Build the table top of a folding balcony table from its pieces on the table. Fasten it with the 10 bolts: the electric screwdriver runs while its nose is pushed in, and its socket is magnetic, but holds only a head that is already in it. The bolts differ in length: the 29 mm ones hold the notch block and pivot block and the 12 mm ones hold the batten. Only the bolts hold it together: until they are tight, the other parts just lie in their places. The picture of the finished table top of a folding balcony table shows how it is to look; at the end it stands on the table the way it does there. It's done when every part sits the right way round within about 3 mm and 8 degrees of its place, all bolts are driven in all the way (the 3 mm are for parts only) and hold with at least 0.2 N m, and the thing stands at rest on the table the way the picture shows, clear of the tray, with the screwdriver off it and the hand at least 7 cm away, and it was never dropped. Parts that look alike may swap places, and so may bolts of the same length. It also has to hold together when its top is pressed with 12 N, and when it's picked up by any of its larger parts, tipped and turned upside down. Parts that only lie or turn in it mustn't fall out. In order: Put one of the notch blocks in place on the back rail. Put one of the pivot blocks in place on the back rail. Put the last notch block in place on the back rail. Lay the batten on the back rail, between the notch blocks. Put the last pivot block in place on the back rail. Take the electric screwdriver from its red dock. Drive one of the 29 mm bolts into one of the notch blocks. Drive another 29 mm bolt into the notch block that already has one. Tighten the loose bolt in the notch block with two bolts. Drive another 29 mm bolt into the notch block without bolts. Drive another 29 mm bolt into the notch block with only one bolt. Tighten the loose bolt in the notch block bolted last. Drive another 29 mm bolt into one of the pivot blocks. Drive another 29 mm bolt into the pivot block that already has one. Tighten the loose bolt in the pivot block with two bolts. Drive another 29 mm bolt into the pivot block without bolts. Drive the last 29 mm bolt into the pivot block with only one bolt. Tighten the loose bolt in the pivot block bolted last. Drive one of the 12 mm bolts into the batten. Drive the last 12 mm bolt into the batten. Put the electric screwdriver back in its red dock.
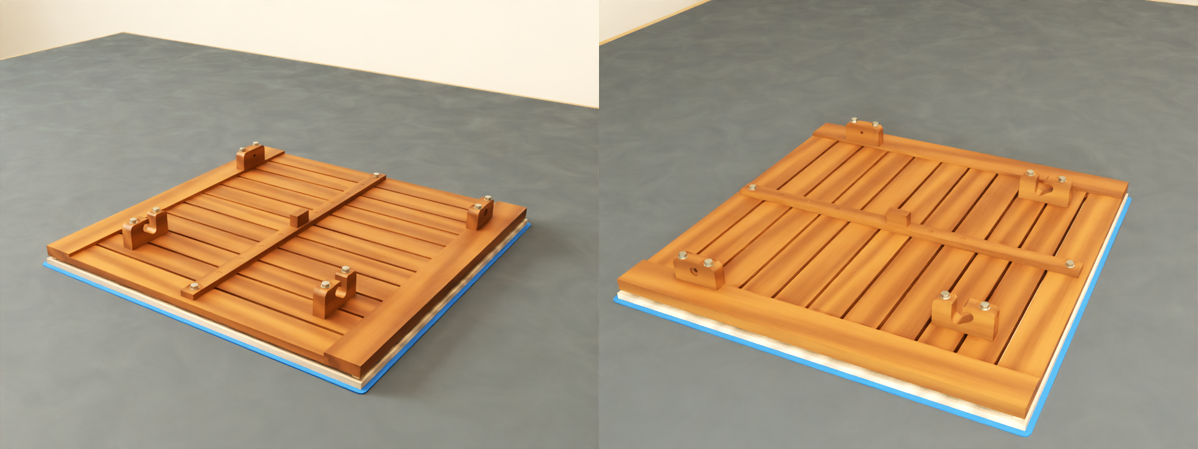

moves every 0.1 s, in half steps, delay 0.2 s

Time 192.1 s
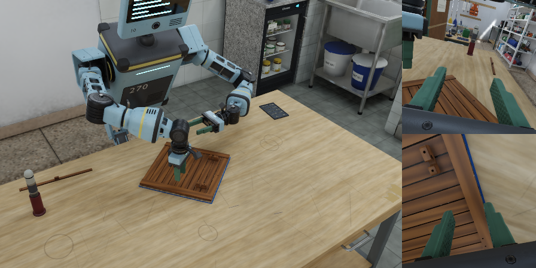C535 R481764553501600500459500409040e403695566 L497746609418500443443500582060e563740714

R396474483501518501500 Le500500500
R397470487501518501500e401484503
R402466480500516500500 Le497492500
R399482480501516501500e407498510
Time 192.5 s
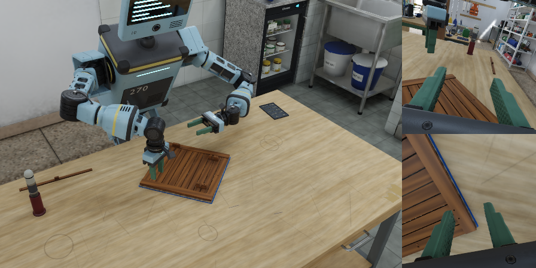C535 R459758549501600500448500415040e381689564 L497745609418500443443500582060e562739714

R401478479501518501500
R403466479500518500500
R398476482501516501500
R398472482500516500500
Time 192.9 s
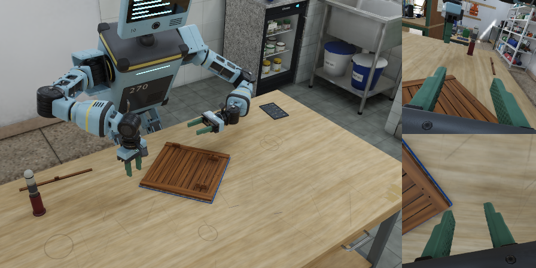C535 R437752544501600500437501422040e361689568 L497745609418500443443500582060e563739714

R399472483500516500500
R402472483499516501500
R403474482499516501500
R402476483501518501500
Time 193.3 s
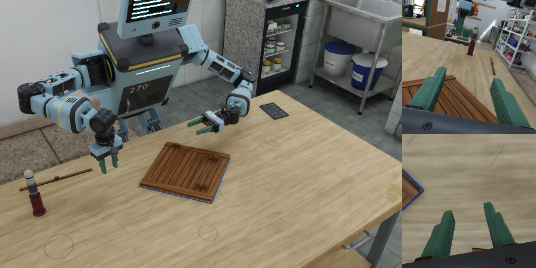C535 R415746540501600500428501430040e343691575 L497746609418500443443500582060e562739714

R397476484501518501500
R396474483500516500500
R399472480500516500500
R403470479500516500500
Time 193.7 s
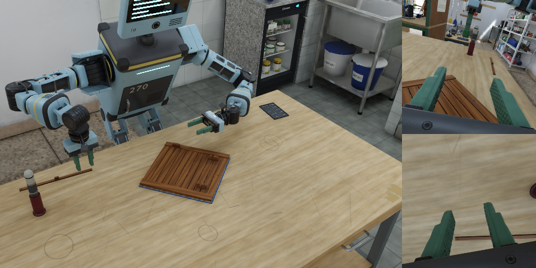C535 R393741536501600500420500440040e330694585 L497746609418500443443500582060e562739714

R409474482501516501500
R421480487501514501500
R444486488499510501500
R466490492499506501500
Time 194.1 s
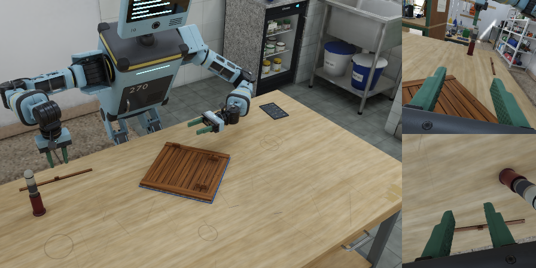C535 R373735532501600500413501450040e323697591 L497746609418500443443500582060e562739714

R486496496
hold
hold
hold
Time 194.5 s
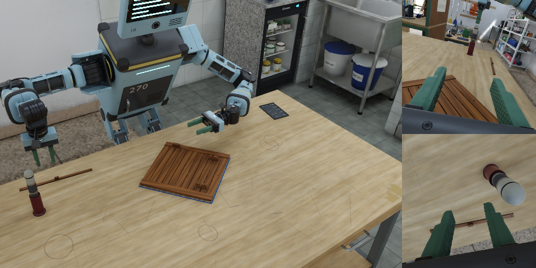C535 R366733531501600499412500453040e322697593 L497746609418500443443500582060e562739714

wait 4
B498501500
B490503500
B476508500
B462512501
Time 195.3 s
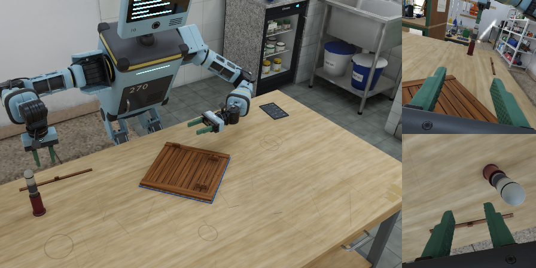C535 R366734531500600500412500453040e322697594 L497746609418500443443500582060e562739716

B452516501
B447518501
B447517500
B453515500
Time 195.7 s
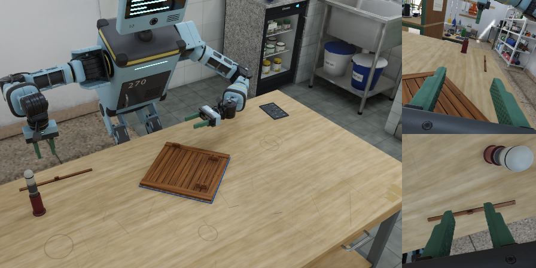C535 R362733549500600500412500453040e316697613 L492745627418500443443500582060e556739736

B463512501
B476508501
B490504500
hold
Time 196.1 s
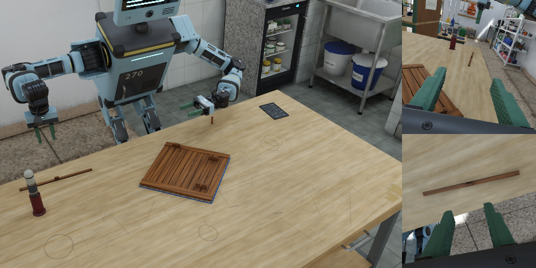C535 R356733570501600499412500453040e311697630 L486745648418500443443500582060e551739753

hold
hold
hold
hold
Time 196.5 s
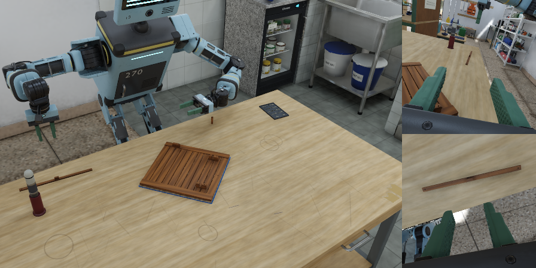C535 R356734569500600500412500453040e311697630 L486746647418500443443500582060e551739753

hold
hold
hold
hold
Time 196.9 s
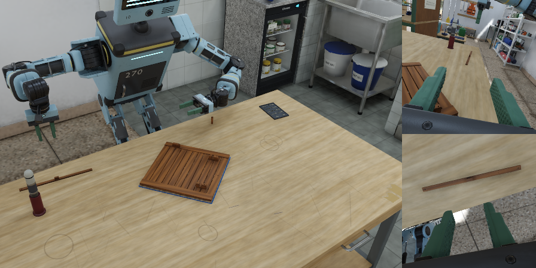C535 R356733569500600499412500453040e311697630 L486746648418500443443500582060e551739753

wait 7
R500508500
R500520500
R500542497
R500564497
R499578499
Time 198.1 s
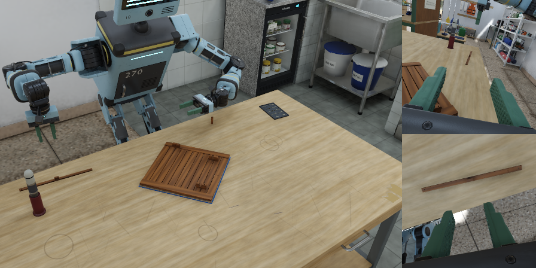C535 R356736569501600499412500453040e311698631 L486746648418500443443500582060e551739753

R497584500
R499590501
R500590503
R499586501
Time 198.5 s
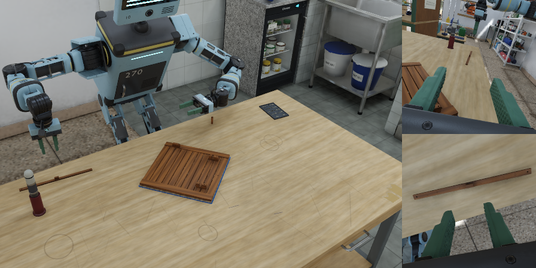C535 R356754569500600500412500453040e310700632 L486746648418500443443500582060e551739753

R497578500
R497562500
R497542500
R497522500
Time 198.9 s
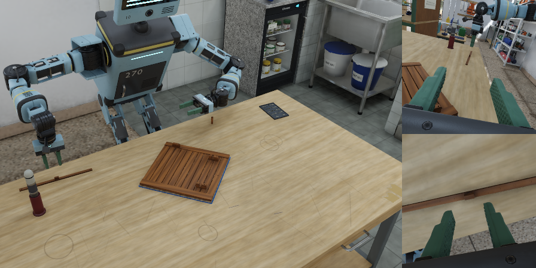C535 R355773569500600500412500453040e311701631 L486746648418500443443500582060e551739753

R500508500
hold
R500500500
hold
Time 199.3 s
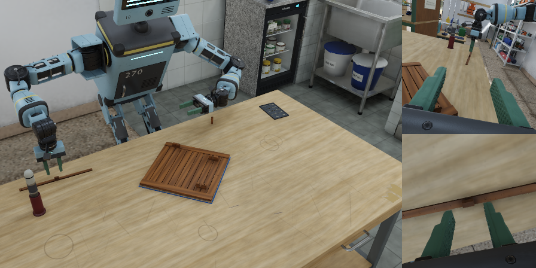C535 R355776569501600500412500453040e311701630 L486745648418500443443500582060e551739753

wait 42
R500502500
R501508501
R501518501
R500526500
R499530499
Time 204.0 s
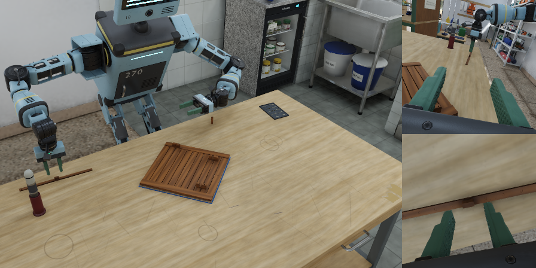C535 R355777569501600500412500453040e312702630 L486746648418500443443500582060e551739753

R500530500
R501524501
R500518500
R500510500
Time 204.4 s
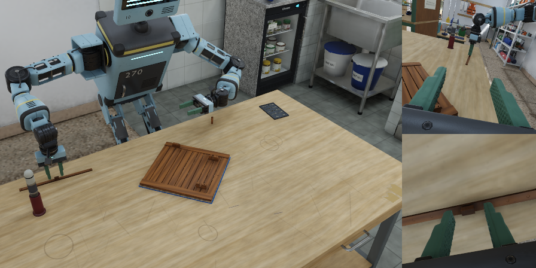C535 R355784569501600500412500453040e313702629 L486746648418500443443500582060e551739753

hold
hold
R500500500500500500460
hold
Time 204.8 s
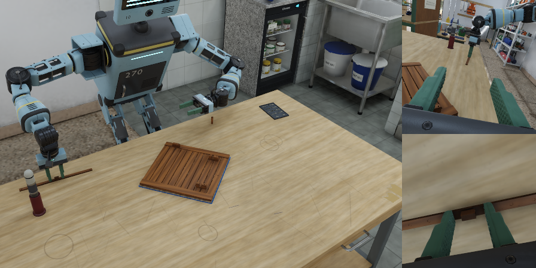C535 R355785569501600500412500453040e313703628 L486746648418500443443500582060e551739753

hold
hold
hold
hold
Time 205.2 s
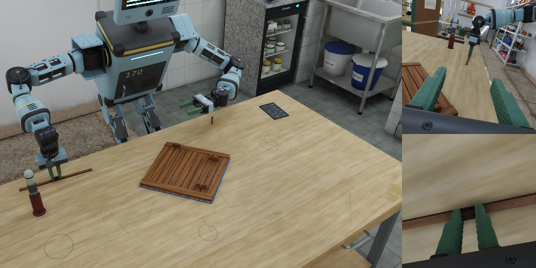C535 R355785569501600500412500453017e313703628 L486746648418500443443500582060e551739753

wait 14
R503494500
R507484502
R517468504
R532446506500502500500
R551438508500506500500
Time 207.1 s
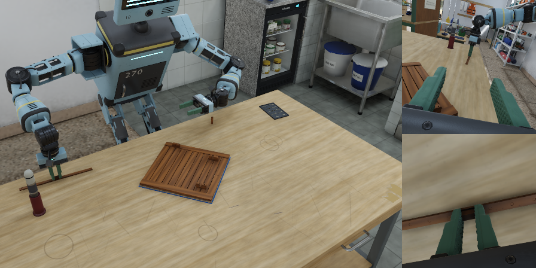C535 R357782570501600499412500453017e313702629 L486746648418500443443500582060e551739753

R567450509500508500500
R586466509501512501500e534486466
R600482513503516500500
R608494513501518499500e556488452
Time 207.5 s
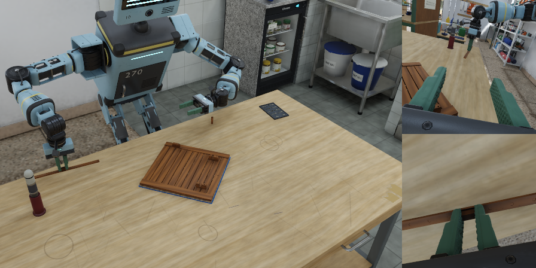C535 R371771572500600499409500459017e317700625 L486745648418500443443500582060e551739753

R607502514500518500500 Le504508499
R605496516499518499500e563490454
R604498523500518500500
R607492517499518499500
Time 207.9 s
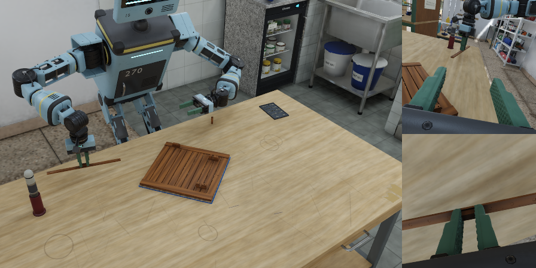C535 R391771574500600500405500470017e329699615 L486746648418500443443500582060e551740753

R607502517500518500500
R608500513500518500500
R607498512500518500500e591492470
R607496512500518500500
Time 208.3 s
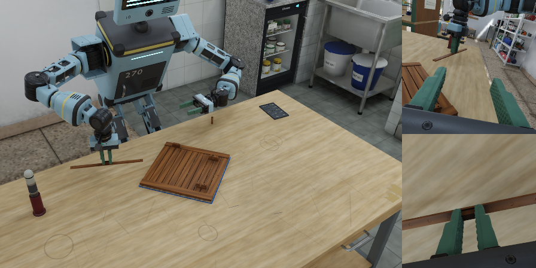C535 R414770578500600500401500483017e347698606 L486745648418500443443500582060e551739753

R608496513499518499500
R608498516499518499500
R607496514499518499500
R606496513500518500500
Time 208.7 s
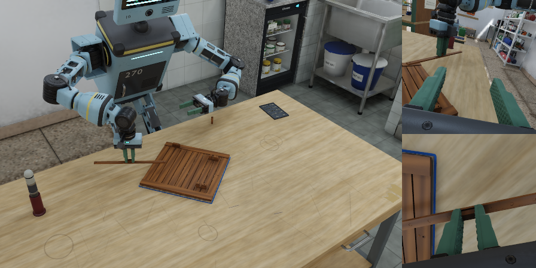C535 R438769581500600500400500497017e368697602 L486746648418500443443500582060e551739753

R604498514500518500500e602500506
R605498516499518499500
R607496514499518499500
R608496516500518500500
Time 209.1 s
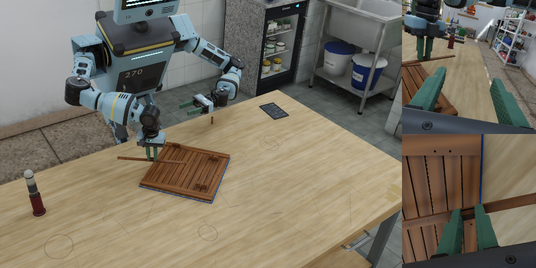C535 R461769584499600500401499511017e390698603 L486746648418500443443500582060e551740753

R604498517500518500500
R591502515499516499500
R573514510499512499500
R551528506499508499500
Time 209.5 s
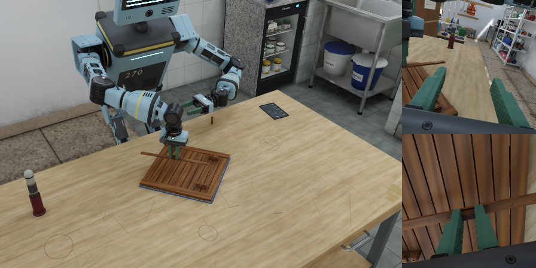C535 R484768588499600500403499525017e413701611 L486746648418500443443500582060e551740753

R527540503
R508540500
R500530500500500500500
R499516499
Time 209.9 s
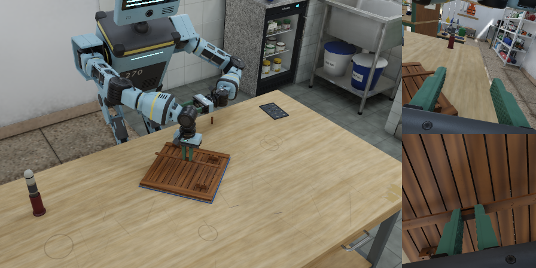C535 R493775589500600500404500530017e422706617 L486746648418500443443500582060e551740753

hold
hold
hold
hold
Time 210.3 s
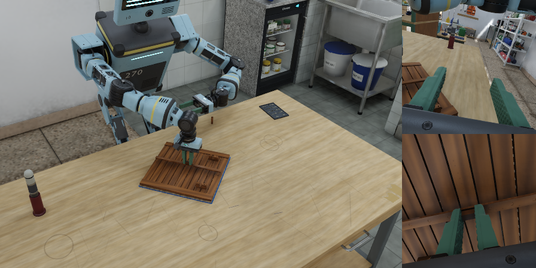C535 R493778589500600500404500530017e422707617 L486746648418500443443500582060e551740753

R500500500
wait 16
R500504497
R499506496
R497508494
R496506493
R496508493
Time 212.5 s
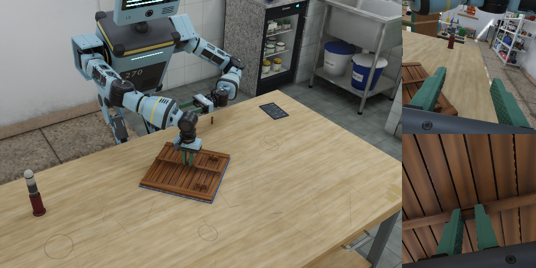C535 R493779588500600500404500530017e422708617 L486746648418500443443500582060e551740753

R496508493
R497506497
R500506500
R500506500
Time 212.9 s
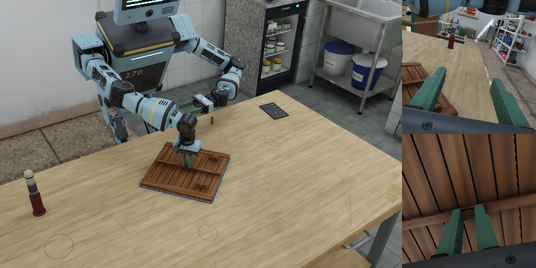C535 R492780587500600500404500530017e422709617 L486746648418500443443500582060e551740753

R500506500
R500504500
R500504500
R500504500
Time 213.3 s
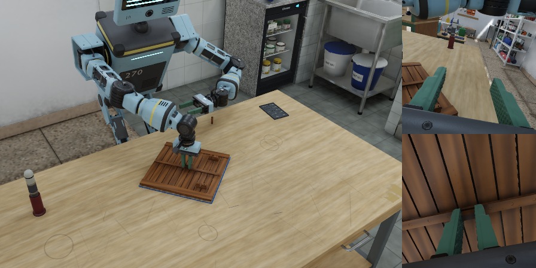C535 R492781587500600500404500530017e423710618 L486746648418500443443500582060e551740753

R500506500
R500500500
hold
hold
hold
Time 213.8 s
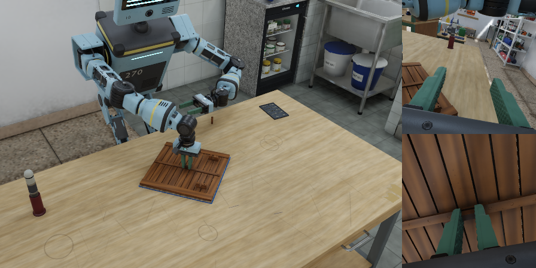C535 R492782587500600500405500530017e423710618 L486746648418500443443500582060e551740753

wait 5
R501500499
R503502500
R504504499
R503504497
hold
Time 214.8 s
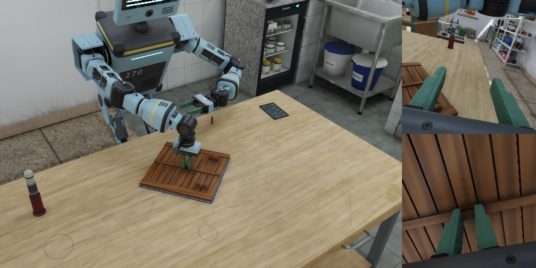C535 R492782587500600500405500530017e423710618 L486745648418500443443500582060e551740753

R503502497
hold
hold
R501502499499502499500
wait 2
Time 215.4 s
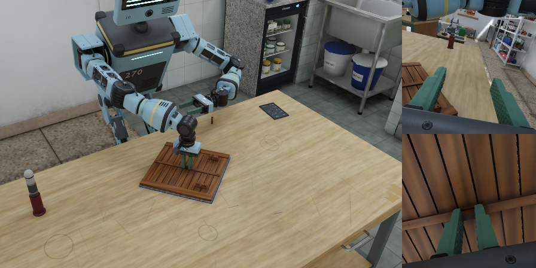C535 R492782587500600500405500530017e423710618 L486745648418500443443500582060e551740753

R500502497500500500500
R502502496
hold
R502504496
